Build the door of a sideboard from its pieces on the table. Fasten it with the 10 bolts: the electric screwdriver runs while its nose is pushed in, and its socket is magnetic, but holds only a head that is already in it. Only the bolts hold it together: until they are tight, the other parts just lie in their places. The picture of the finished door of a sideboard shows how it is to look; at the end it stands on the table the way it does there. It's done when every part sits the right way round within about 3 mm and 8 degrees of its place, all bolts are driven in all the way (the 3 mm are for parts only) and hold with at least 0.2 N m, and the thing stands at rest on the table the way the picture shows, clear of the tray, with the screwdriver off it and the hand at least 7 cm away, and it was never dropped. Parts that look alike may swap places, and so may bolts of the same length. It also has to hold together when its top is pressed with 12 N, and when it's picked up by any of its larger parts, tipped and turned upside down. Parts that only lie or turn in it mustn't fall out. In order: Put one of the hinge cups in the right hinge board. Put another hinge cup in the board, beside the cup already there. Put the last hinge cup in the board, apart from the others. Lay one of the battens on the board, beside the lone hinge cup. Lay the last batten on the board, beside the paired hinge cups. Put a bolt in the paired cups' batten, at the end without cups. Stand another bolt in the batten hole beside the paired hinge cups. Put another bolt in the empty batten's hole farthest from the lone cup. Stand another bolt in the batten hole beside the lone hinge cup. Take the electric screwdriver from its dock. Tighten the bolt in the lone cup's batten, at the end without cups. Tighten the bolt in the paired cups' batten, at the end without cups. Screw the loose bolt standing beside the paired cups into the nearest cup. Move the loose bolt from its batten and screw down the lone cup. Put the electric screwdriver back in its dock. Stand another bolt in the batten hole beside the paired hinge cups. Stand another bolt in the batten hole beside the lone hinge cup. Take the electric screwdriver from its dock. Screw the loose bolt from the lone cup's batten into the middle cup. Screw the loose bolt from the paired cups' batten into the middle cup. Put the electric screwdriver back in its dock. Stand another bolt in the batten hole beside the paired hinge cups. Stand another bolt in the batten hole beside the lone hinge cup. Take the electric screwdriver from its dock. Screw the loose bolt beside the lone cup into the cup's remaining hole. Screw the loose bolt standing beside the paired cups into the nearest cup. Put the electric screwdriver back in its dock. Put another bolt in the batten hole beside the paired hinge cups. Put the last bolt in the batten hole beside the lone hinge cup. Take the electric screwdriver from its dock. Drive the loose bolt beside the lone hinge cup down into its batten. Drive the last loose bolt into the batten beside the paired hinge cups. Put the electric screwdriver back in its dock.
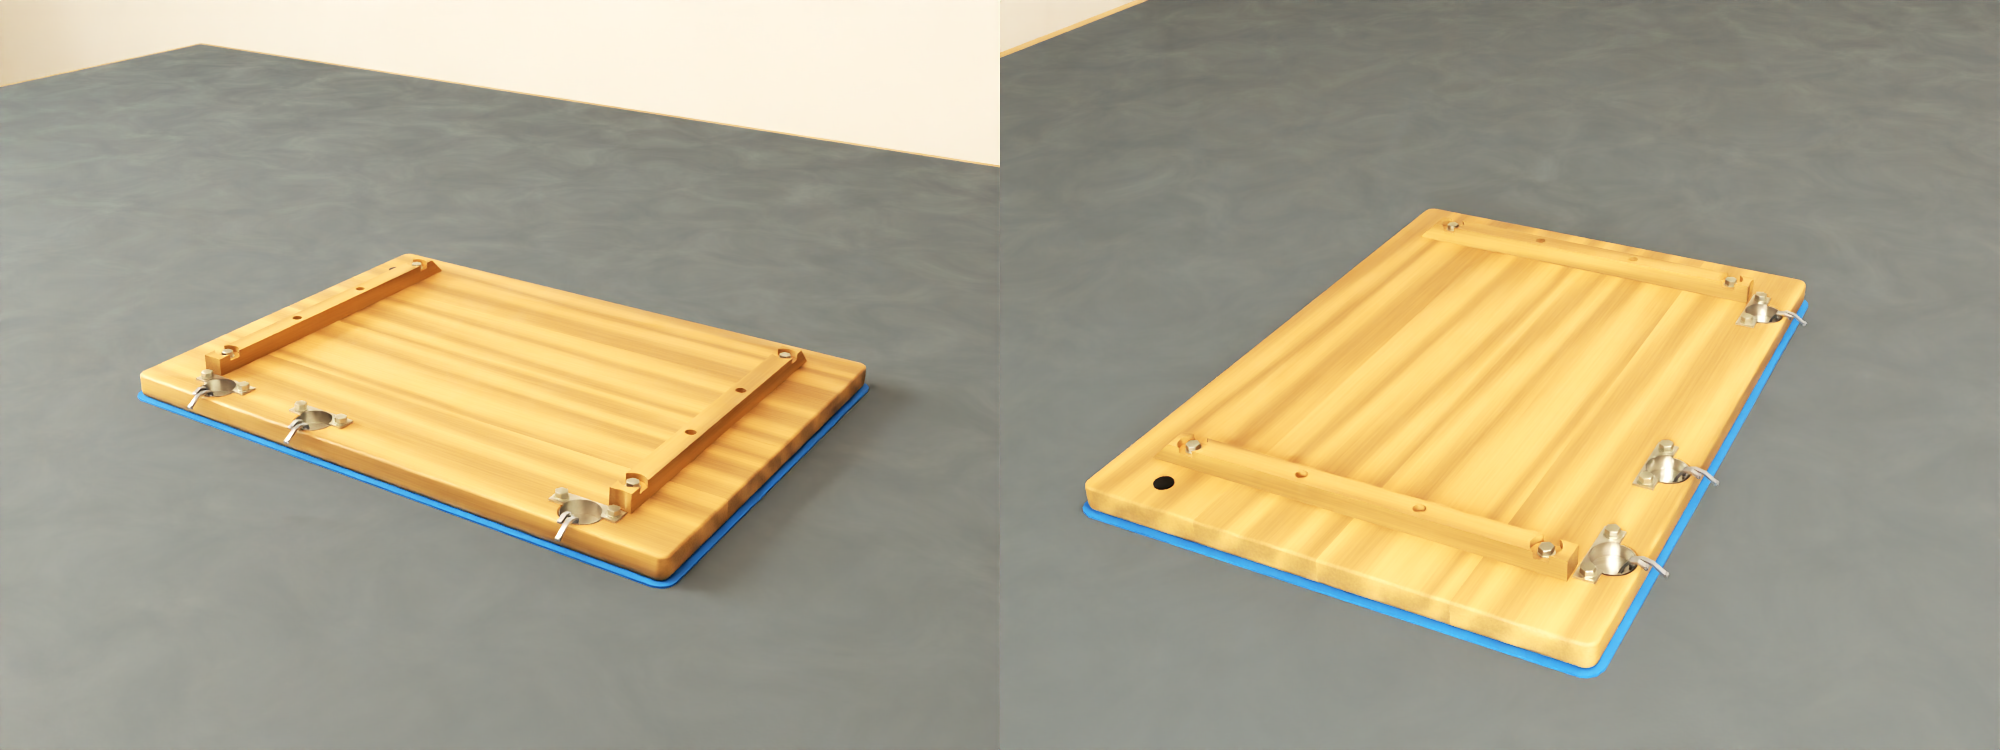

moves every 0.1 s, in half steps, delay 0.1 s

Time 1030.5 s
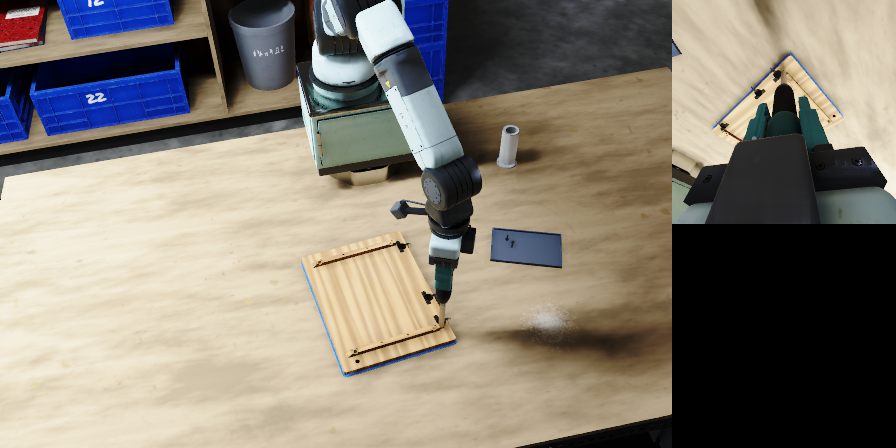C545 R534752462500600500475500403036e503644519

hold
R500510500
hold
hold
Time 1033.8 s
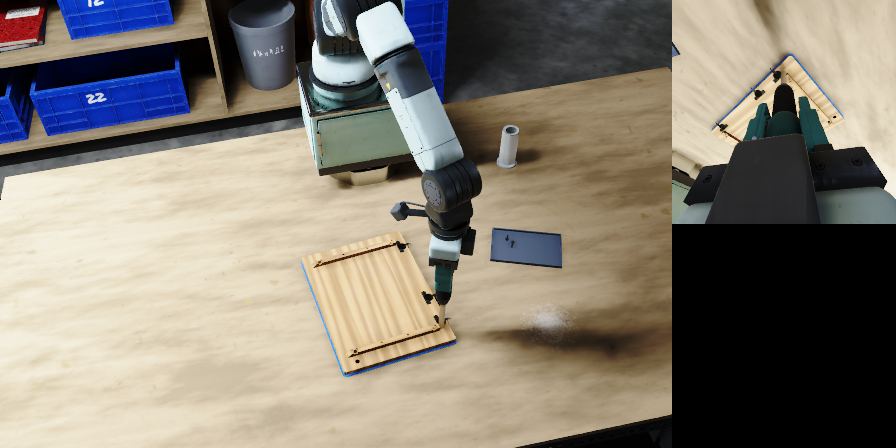C545 R534753462500600500475500403036e503645519

R500508500
hold
hold
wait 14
R500502500
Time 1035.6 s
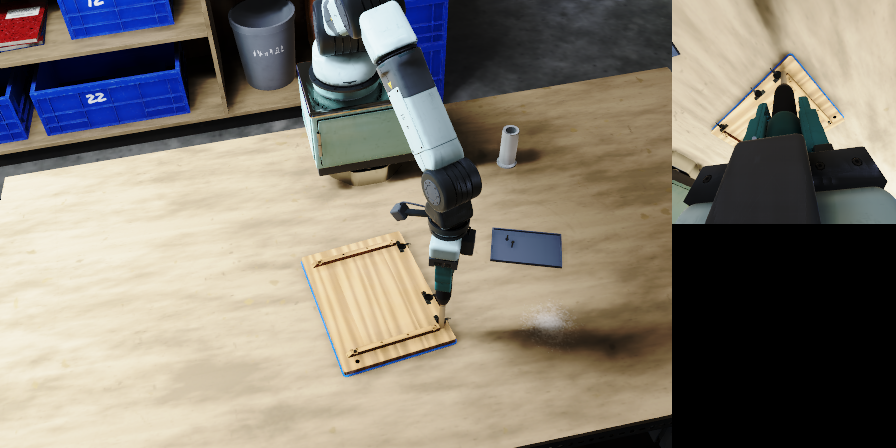C545 R534753462500600500475500403036e504644519

R500496500
R502492501
R502488501500500500500
R502484500
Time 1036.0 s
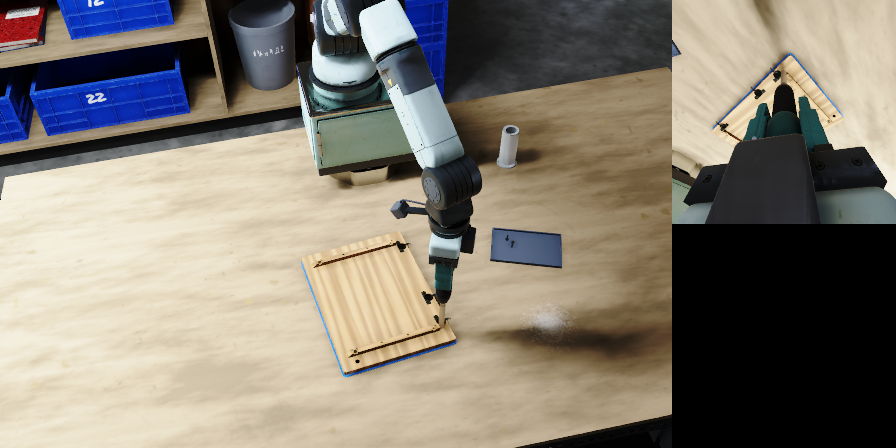C545 R534752462500600500475500403036e504644520

R502476500
R502474501
R501470504
R505460511
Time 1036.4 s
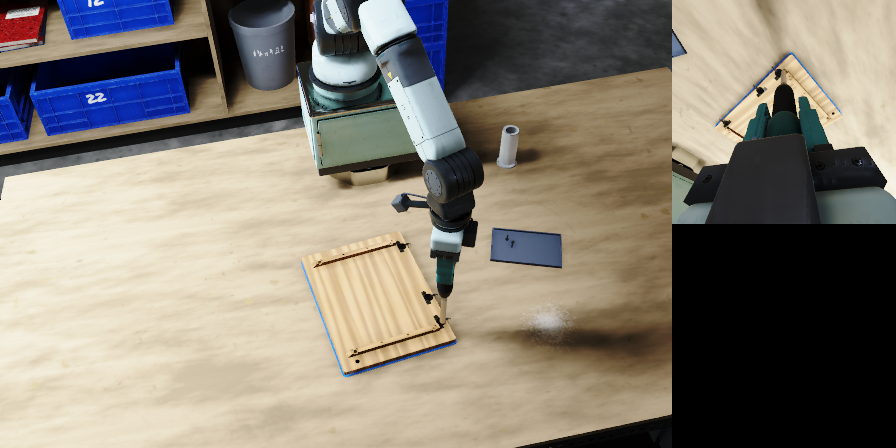C545 R534748462500600500475500403036e504642521

R511448522
R522440542
R531438563
R539442577
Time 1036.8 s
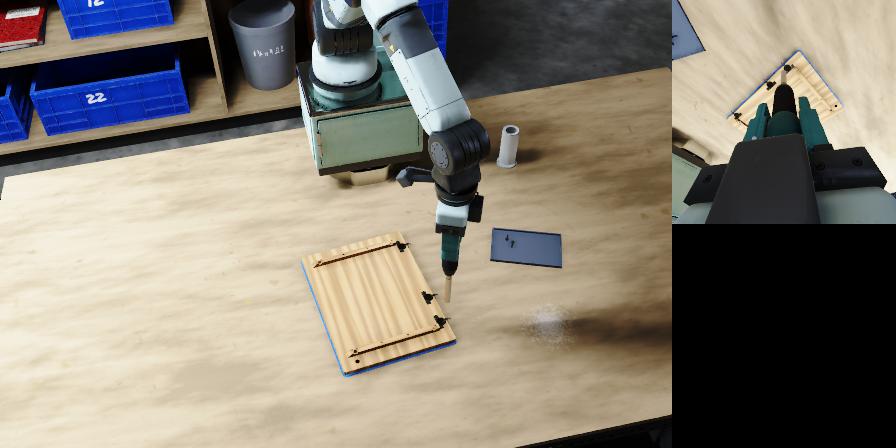C545 R537737469500600500474500403036e504635527

R542446583
R544452590
R541460589
R542466591
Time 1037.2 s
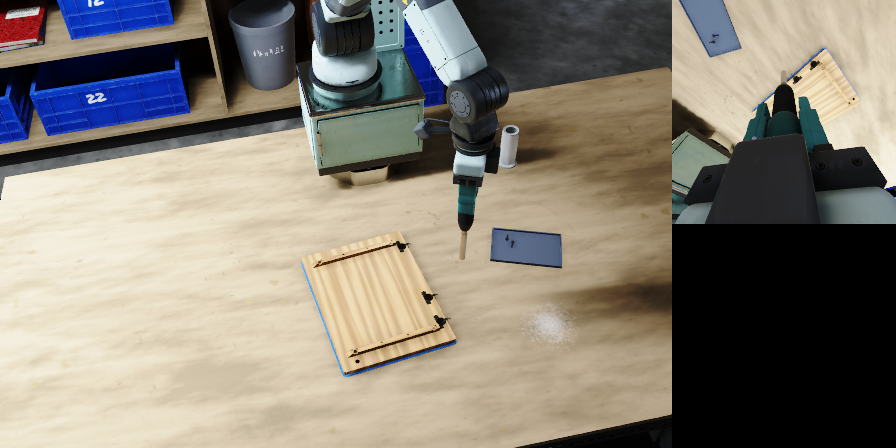C545 R546727487500600500475500403036e506624541

R541468595
R541472597
R541476597
R543480597
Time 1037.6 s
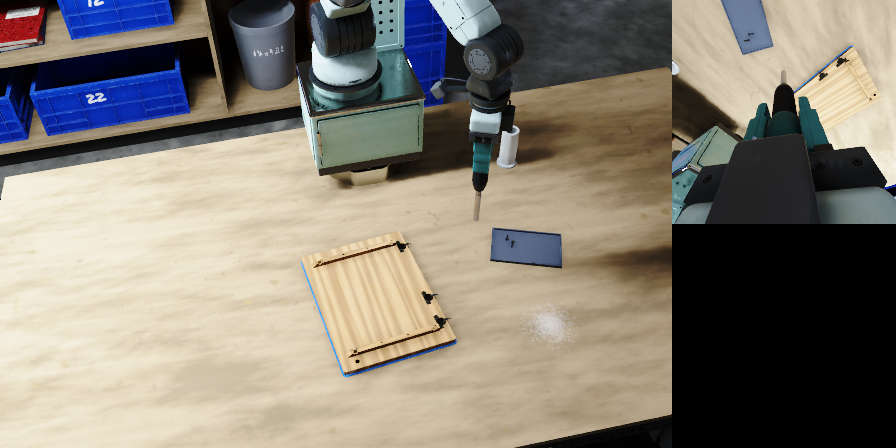C545 R555721506500600500475500403036e508616554

R541482597
R541484595
R539484596
R542484601
